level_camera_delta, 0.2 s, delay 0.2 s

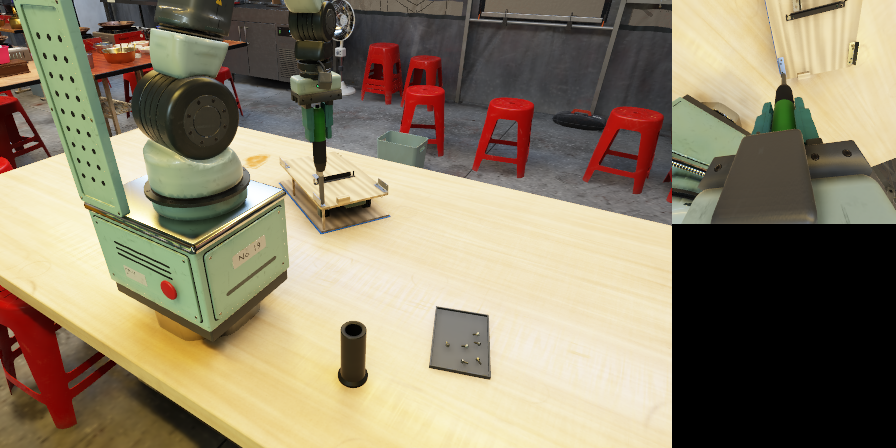R -41 334 940, 2 100 1, 91 -2 42, 30. Camera 579, 0 51 86, 100 1 0

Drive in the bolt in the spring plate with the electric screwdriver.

R492500498502500494470
